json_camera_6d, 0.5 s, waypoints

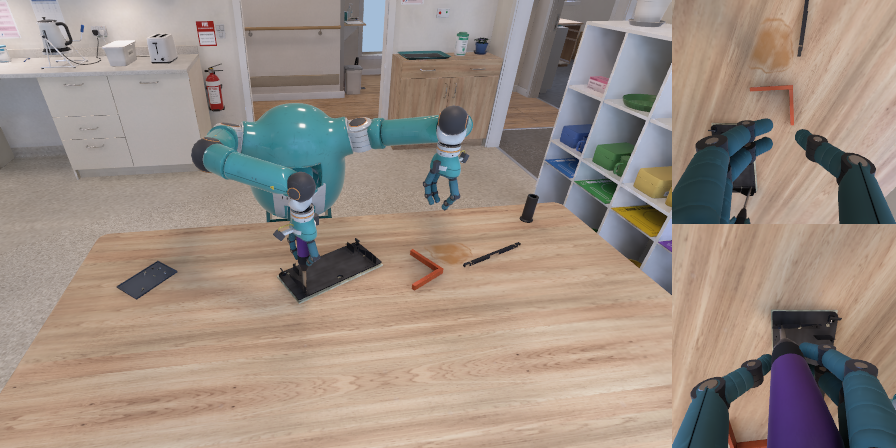R -85 95 1103, 0 79 62, -61 -49 62, 24, tips 0 -18 143, 12 24 146, -12 21 145. L 292 -63 1121, 0 84 55, 53 47 -71, 24, tips 0 21 145, 12 -20 147, -12 -20 147. Base. Camera 1586, 0 -84 -55
{"right": {"position": [-0.085, 0.095, 1.103], "rotation": [-0.793, 0.376, -0.479, -0.609, -0.490, 0.624], "gripper": 0.024, "thumb": [0.000, -0.018, 0.143], "index": [0.012, 0.024, 0.146], "middle": [-0.012, 0.021, 0.145]}, "left": {"position": [0.292, -0.063, 1.121], "rotation": [0.850, -0.289, 0.440, 0.526, 0.466, -0.711], "gripper": 0.024, "thumb": [0.000, 0.021, 0.145], "index": [0.012, -0.020, 0.147], "middle": [-0.012, -0.020, 0.147]}, "base": [0.000, 0.000, 0.000]}

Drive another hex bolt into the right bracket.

{"right": {"position": [-0.086, 0.105, 1.110], "rotation": [-0.794, 0.376, -0.478, -0.608, -0.495, 0.621], "gripper": 0.009, "thumb": [0.000, 0.007, 0.130], "index": [0.012, -0.002, 0.137], "middle": [-0.012, 0.000, 0.137]}, "left": {"position": [0.293, -0.061, 1.120], "rotation": [0.850, -0.289, 0.440, 0.526, 0.466, -0.711], "gripper": 0.024, "thumb": [0.000, 0.022, 0.145], "index": [0.012, -0.020, 0.146], "middle": [-0.012, -0.021, 0.147]}, "base": [0.000, 0.000, 0.000]}
